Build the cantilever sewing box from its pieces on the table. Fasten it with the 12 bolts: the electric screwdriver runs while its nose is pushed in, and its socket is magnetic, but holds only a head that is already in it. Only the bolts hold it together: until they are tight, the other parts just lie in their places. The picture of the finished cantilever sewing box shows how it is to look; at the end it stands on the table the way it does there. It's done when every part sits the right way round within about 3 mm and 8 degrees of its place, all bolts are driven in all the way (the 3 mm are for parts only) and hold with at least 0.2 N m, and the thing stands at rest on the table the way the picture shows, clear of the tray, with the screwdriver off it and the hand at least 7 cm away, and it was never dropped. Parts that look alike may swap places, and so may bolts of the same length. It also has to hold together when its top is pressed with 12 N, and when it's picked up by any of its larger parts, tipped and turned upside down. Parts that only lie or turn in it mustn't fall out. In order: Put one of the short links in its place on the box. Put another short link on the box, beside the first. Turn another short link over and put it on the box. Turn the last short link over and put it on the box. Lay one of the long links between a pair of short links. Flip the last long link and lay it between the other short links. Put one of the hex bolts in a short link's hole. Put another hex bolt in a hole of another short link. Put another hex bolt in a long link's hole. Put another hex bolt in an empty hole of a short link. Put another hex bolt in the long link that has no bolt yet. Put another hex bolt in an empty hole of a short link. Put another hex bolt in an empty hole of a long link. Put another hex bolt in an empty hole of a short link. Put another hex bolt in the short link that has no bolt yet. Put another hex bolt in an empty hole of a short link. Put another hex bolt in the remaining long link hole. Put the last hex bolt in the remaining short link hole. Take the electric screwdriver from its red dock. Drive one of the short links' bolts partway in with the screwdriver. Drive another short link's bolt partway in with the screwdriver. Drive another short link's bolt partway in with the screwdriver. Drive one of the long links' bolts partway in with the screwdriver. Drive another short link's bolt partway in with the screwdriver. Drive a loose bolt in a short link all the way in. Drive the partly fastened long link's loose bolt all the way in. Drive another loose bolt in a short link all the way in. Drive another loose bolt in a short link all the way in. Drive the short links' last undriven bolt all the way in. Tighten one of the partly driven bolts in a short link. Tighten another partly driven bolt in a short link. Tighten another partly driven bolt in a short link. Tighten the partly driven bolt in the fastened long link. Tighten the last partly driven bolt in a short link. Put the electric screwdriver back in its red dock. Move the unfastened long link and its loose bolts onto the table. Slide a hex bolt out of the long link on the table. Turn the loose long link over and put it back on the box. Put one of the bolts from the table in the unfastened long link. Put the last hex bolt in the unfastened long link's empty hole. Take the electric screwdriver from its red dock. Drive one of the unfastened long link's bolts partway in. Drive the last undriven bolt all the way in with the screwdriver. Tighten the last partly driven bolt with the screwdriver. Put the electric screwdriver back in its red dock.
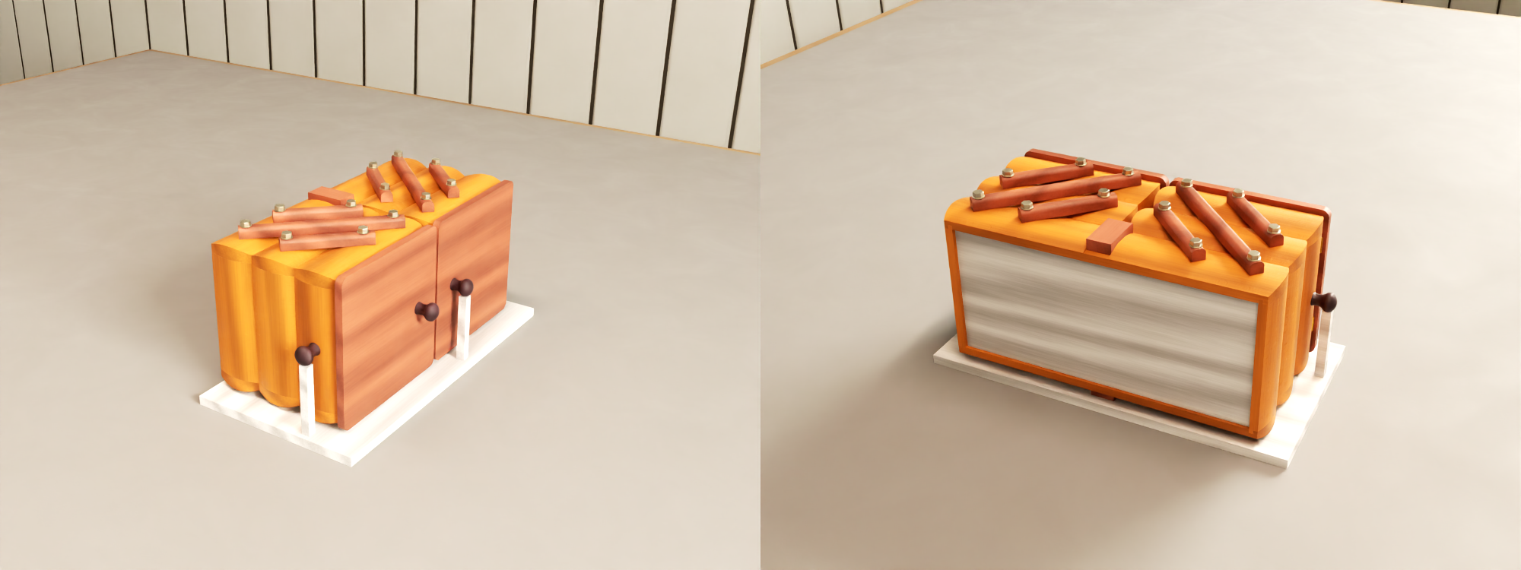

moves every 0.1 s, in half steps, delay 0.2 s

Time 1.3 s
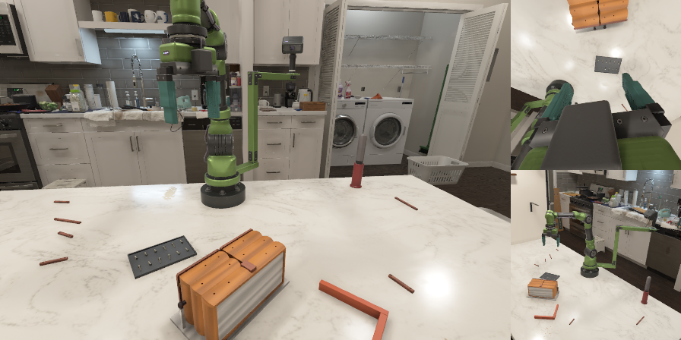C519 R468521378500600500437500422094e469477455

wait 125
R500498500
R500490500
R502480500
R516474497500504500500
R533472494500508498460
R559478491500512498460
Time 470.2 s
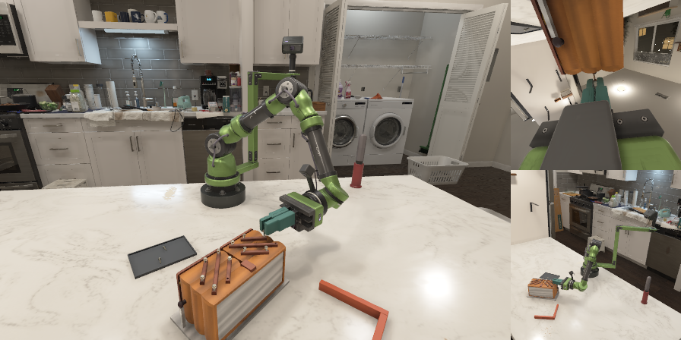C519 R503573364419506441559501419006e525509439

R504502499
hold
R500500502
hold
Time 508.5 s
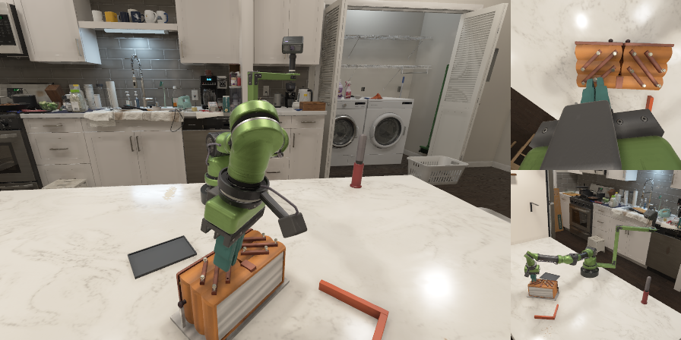C519 R487574335478597512549500587006e507538403

hold
R500500500
hold
hold
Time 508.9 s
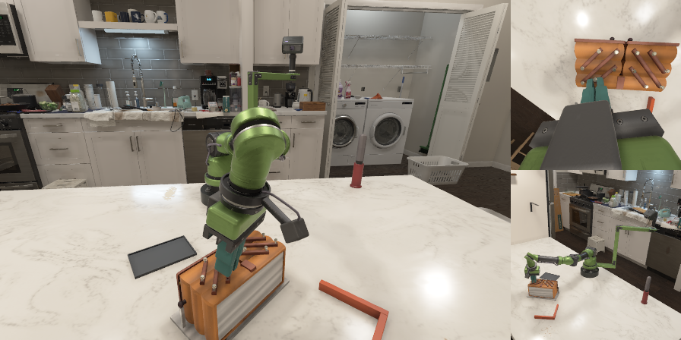C519 R487574335478597512548500588006e508539403

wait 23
R504502497
R507504495
R511506494
R513508495
R512508498
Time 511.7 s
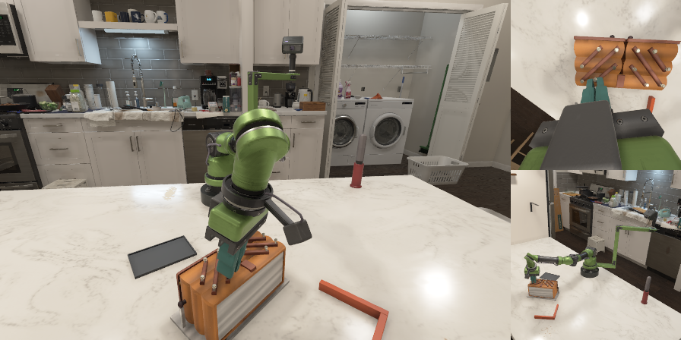C519 R488575334478597512548500588006e507539402

R506508499
R502508500
R500508500
R500504498
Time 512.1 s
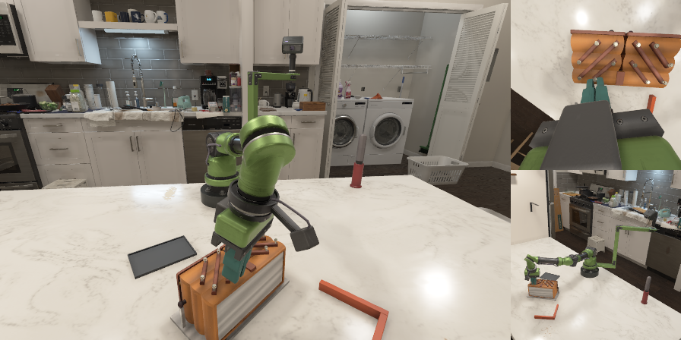C519 R490577333478597512548500588006e507540402

hold
R500500498
R502500500
hold
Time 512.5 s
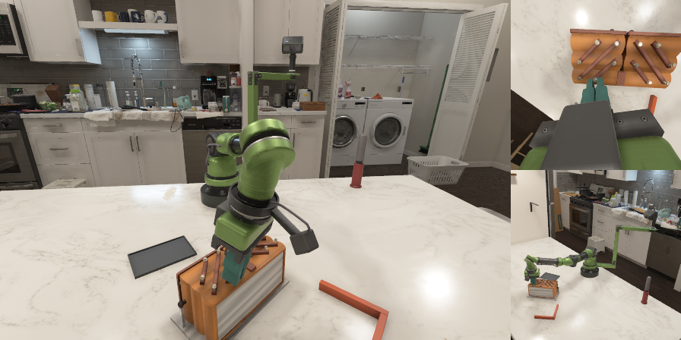C519 R490578333478597512548500588006e507541402

R501500504
hold
R496500501
R495500497
